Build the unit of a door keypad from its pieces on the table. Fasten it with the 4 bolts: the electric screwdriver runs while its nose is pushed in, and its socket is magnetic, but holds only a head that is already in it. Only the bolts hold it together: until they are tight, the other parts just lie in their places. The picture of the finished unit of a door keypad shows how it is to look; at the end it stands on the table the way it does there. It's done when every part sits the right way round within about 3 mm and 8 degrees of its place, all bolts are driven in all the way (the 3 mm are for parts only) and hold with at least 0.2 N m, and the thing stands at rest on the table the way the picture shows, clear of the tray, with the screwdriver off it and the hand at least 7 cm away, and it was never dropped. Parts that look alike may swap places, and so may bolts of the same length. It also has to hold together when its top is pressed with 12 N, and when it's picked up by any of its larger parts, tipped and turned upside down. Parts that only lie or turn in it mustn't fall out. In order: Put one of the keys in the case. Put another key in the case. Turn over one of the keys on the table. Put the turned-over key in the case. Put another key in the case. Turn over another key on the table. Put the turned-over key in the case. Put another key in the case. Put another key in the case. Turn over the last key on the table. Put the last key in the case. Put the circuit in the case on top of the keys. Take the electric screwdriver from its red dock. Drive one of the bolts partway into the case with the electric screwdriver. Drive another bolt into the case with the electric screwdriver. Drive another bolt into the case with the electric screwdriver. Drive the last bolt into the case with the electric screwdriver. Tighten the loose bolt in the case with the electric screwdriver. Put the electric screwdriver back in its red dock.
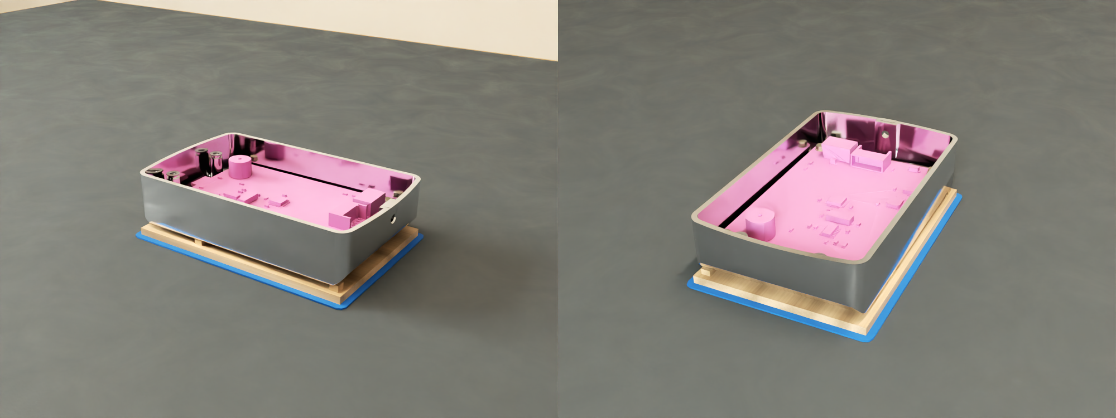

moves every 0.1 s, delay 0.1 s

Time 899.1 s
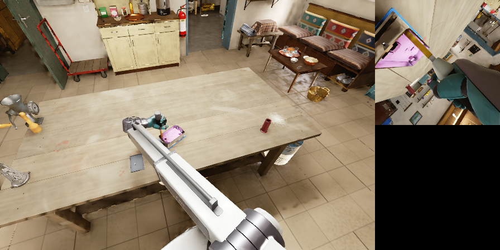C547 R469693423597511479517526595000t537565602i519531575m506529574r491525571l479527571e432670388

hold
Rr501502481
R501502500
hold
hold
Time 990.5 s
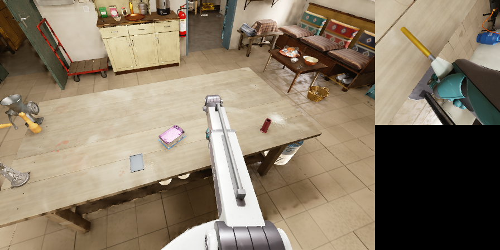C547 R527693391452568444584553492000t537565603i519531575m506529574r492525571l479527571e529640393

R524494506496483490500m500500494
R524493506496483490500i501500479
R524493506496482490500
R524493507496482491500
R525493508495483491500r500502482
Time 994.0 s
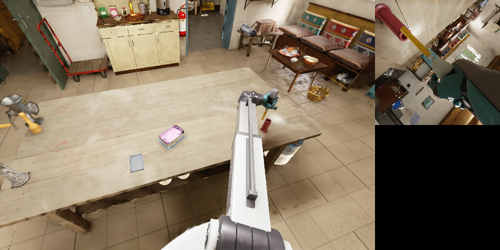C547 R631665434591511460537526589000t536565602i519531575m505529574r492525571l480527571e569645406

hold
R501499501500499501500r499502482
R505498503500497501500t498509495
R508498504500495501500m500499495
R506498503
R502499501i500500479
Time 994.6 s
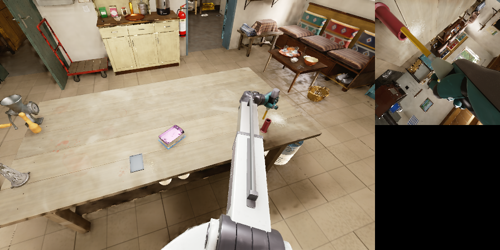C547 R633665435592511463533527590000t537565602i519531575m505529574r491525571l479527571e571645405

hold
Rr500502482
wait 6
Rm501500495
Rt497509493
hold
hold
Rt497509495m500500495
hold
hold
Rr501502482
hold
hold
hold
Rt497509495
Rr500502482
Ri499500480m499500495
hold
R502499501
R509500503
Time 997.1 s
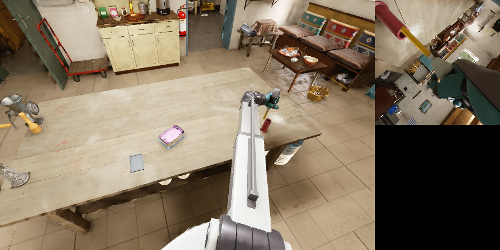C547 R634665435593511464532527591000t537565602i519531575m505529574r492525571l480527571e572645405

R516502506i500500480m500500495
R523505509501500501500
R524508510
R519513507m501500495r499502482
R510517504
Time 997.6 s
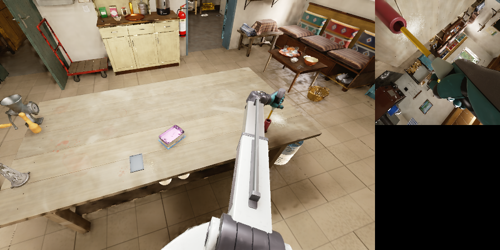C547 R644668439592511464532527591000t537565603i519531575m505529574r492525571l480527571e580647408

R503520501
R499524500t497509494
R498527500
R499528500i501500480
R499527501
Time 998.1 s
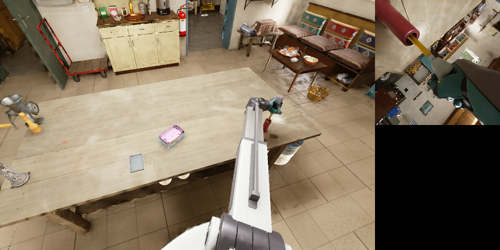C547 R645680439593511464532526591000t537565602i519531575m506529574r491525571l480527571e582657409

R499525501r500502482
R499518500m500501495
R500511499
hold
R499500500m500500495
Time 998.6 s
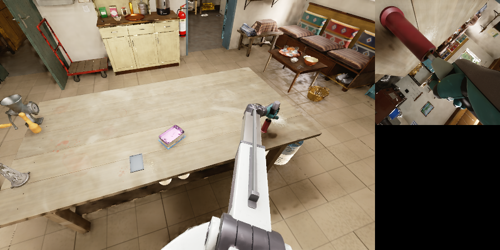C547 R645691439593511464532526591000t537565602i519531575m506529574r492525571l480527571e582668410

hold
Ri500500480
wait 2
R500500500
R500501500
R499503500
R499503500r501503482
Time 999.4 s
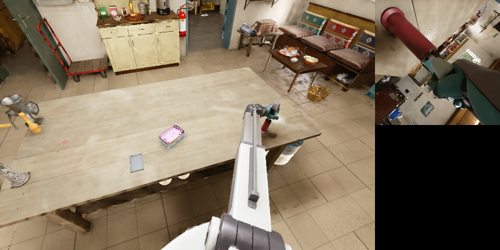C547 R645691439593511464532526591000t537565602i519531575m506529574r492525571l480527571e582668410

R499504500
R500505500
R499505501
R499505501r500502482
R499505500m500499495
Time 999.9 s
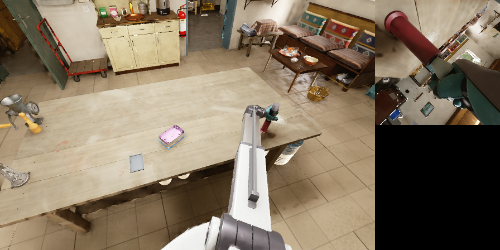C547 R645694439593511464532526591000t537565602i519531575m506529574r492525571l480527571e582671410

R500505500
R500504500l504501479
R499504500500500501500
R498503500
R499498500r499502482
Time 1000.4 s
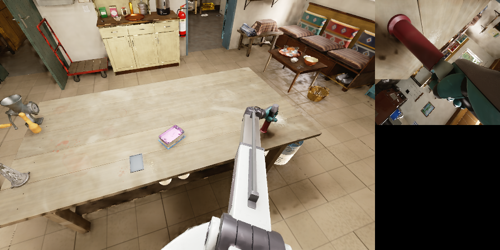C547 R646697439592512464532526591000t537565602i519531575m506529574r492525571l480527571e583672410

Rl503500479
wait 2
Rm500500495
hold
R499499500500500500500t498498501i500501503m500500501r500500499l501501496
Rt500485511i501508524m500504514r500501504l501501497
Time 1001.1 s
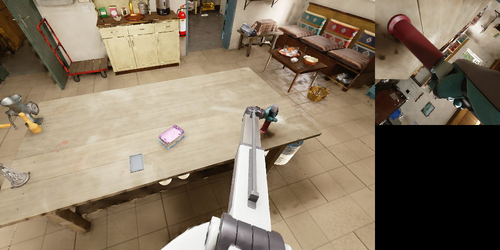C547 R646696439593511464532526591000t537565602i519531575m505529574r491525571l479527571e583672410

Rt492463520i503532542m499521535r499507524l500504510
Rt485449518i504559538m499548543r496541546l496522527
Rt484451509i502561518m498566532r496566542l491553529
Rt489466501i499537502m499553513r498568520l493561516
Rt491476498i498514498l497545500
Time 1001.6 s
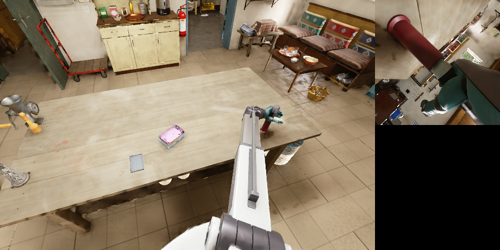C547 R645696440592511464533526591067t522508624i523593621m504586624r487576623l472565605e583672410

Rt494487498i499505499m500512499r500515497
Ri500504499r500506498l501510495
Ri500503499l500506497
R499500500
R496500501
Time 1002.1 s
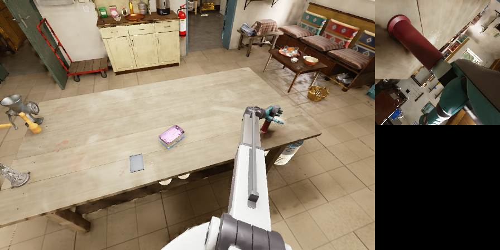C547 R645696440592511464533526591093t515491622i521603619m504605623r488605620l472601599e583672410

R491500504
R486499506
R481499508
R476498509
R470496511
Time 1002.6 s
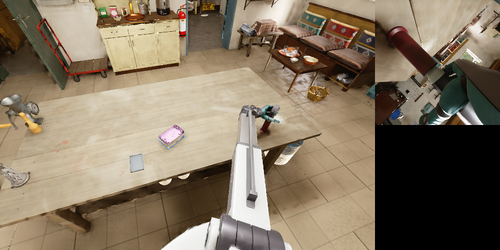C547 R639696442593511464532526591093t515491622i521603619m504605623r488606620l471601599e578672412

R464493513
R463491514
R464491515
R469492513
R478495510
